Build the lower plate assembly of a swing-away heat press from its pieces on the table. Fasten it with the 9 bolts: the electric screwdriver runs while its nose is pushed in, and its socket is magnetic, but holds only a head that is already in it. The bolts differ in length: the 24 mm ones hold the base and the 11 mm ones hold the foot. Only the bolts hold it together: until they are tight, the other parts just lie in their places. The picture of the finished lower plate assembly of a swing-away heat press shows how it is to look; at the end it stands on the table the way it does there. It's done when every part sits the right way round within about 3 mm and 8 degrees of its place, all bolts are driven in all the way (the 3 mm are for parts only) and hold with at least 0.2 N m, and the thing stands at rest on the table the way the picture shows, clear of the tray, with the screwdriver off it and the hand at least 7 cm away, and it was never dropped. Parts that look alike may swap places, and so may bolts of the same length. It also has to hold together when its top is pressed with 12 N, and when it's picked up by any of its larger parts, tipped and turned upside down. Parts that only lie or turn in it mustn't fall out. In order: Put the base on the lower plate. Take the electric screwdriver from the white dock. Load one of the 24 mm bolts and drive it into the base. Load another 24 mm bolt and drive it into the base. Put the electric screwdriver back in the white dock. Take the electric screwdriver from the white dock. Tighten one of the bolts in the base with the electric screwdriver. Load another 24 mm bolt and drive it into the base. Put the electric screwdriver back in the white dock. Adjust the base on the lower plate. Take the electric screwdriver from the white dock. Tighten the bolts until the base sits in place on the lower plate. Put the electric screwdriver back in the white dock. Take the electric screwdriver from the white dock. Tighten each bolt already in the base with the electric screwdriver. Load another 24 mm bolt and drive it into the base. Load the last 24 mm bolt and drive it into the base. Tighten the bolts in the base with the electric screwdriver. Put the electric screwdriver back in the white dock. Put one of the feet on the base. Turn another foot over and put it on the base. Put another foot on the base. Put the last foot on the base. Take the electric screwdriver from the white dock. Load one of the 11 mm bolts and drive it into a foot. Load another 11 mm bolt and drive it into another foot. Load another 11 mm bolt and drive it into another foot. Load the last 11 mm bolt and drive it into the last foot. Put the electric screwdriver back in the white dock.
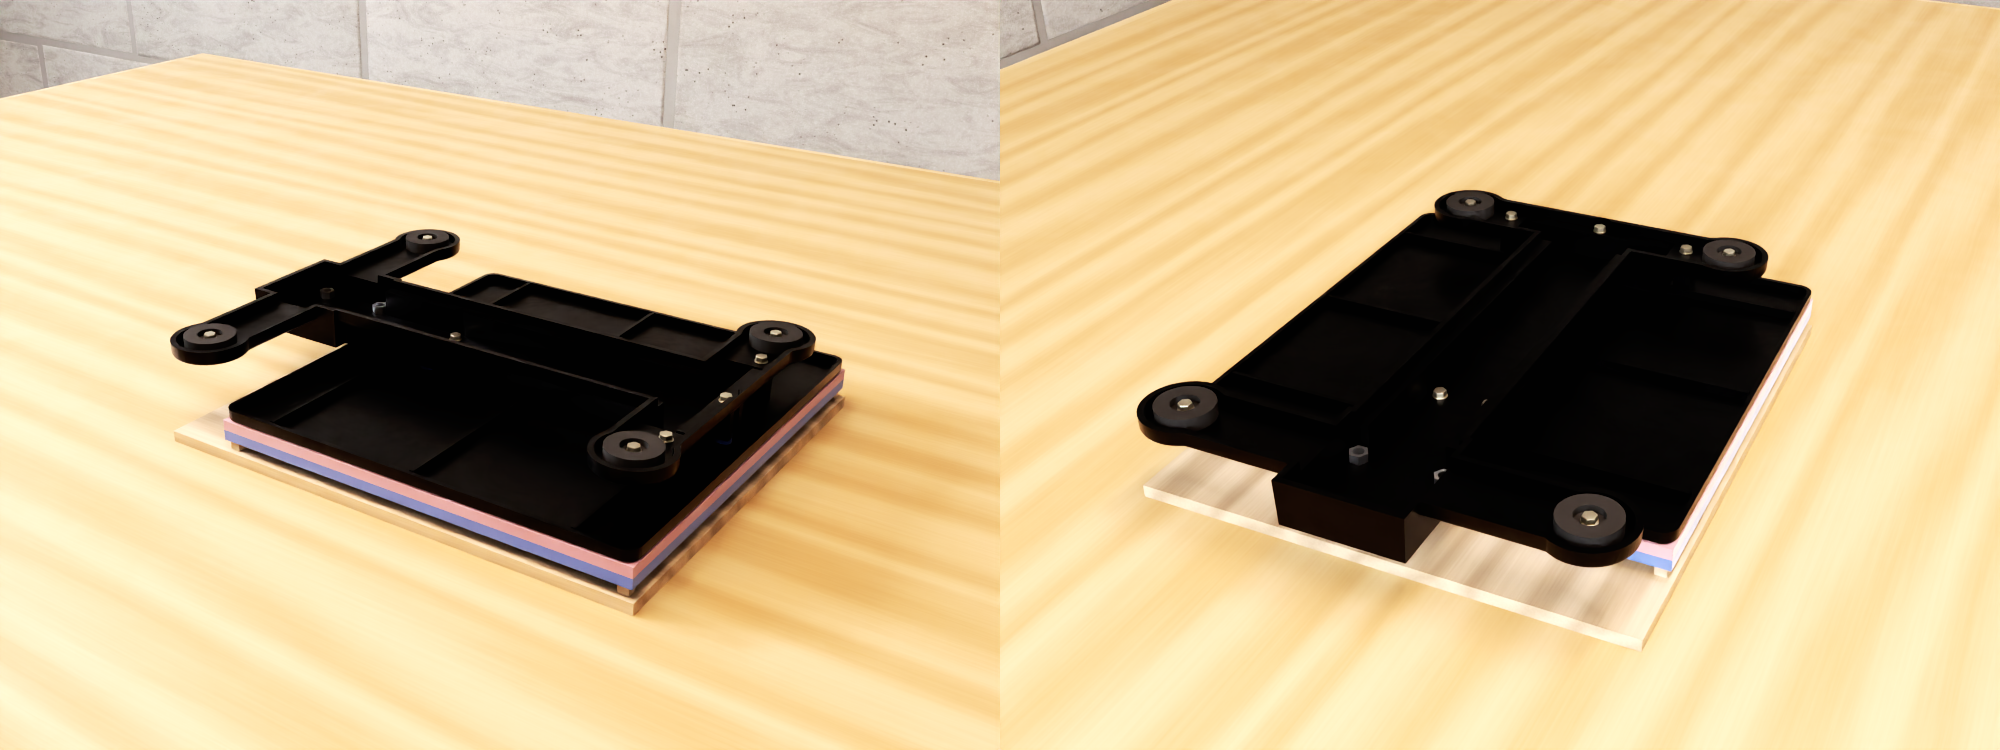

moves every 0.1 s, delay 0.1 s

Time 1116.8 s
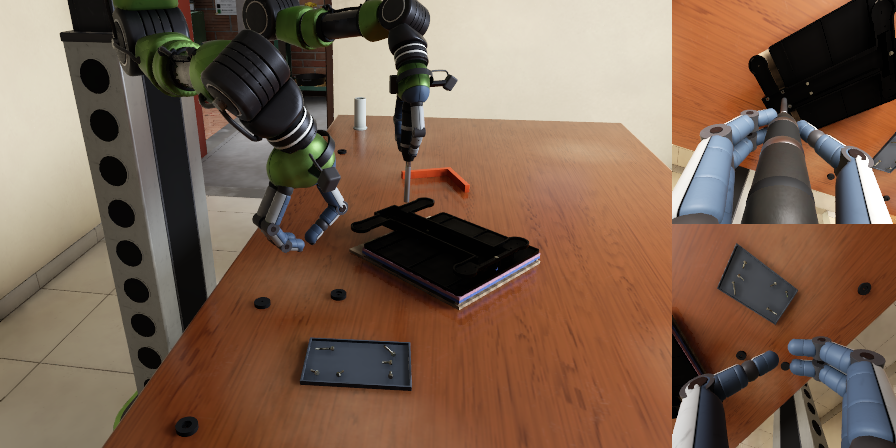C525 R485584416497600496417495444009t500486630i512513631m488513631e425526480 L532579507500600501516501401020t500520645i512484646m488482646e462526579

hold
hold
hold
hold
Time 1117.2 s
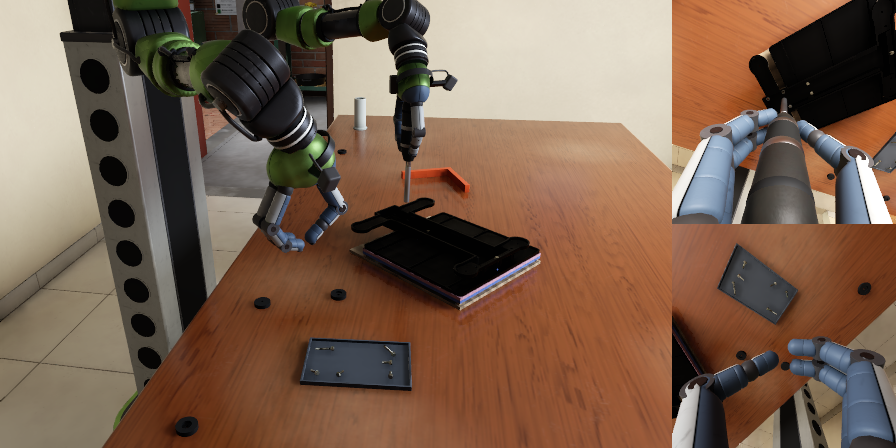C525 R485584416497600496417495444009t500486630i512513631m488513631e425526480 L532579507500600501516501401020t500520645i512484646m488482646e462526579

hold
hold
hold
hold
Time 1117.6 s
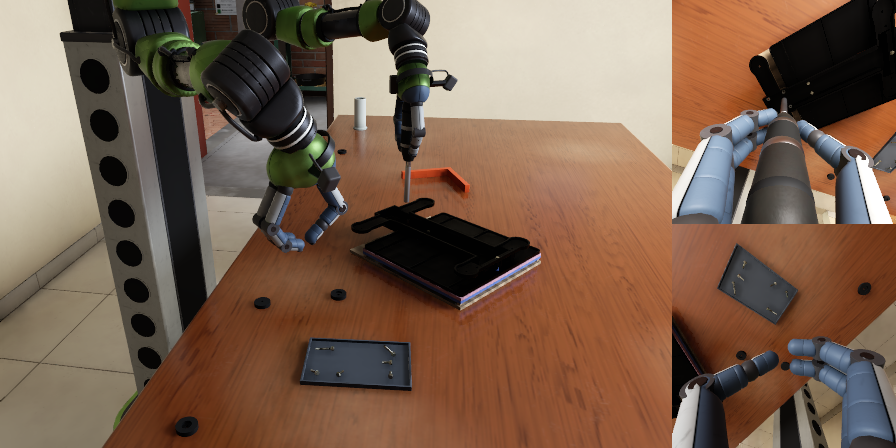C525 R485584416497600496417495444009t500486630i512513631m488513631e425526480 L532579507500600501516501401020t500520645i512484646m488482646e462526579

hold
hold
hold
hold
